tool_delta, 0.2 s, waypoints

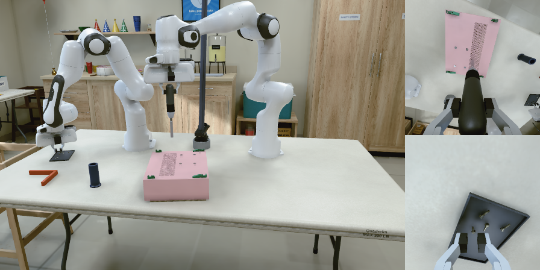R -785 584 1672, 0 100 0, 86 0 50, 14. L -134 215 1311, 1 100 -3, -98 1 -18, 32. Camera 617, 0 29 96, 100 1 0

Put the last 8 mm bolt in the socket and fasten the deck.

R503501498500500500496 L500500499500500500468
